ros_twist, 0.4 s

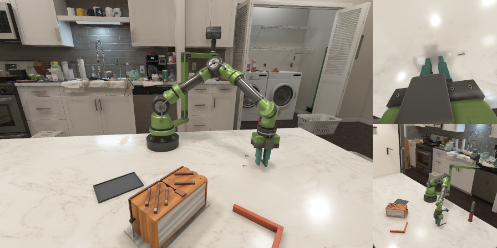R 469 112 23, 0 0 -100, -79 -61 0, 20. Camera 634 -599 417, -59 74 -33, 78 62 0

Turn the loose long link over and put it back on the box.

twist: {linear: {x: 0.016, y: 0.012, z: -0.013}, angular: {x: 0.00, y: 0.00, z: 0.00}}
gripper: {position: 0.020}
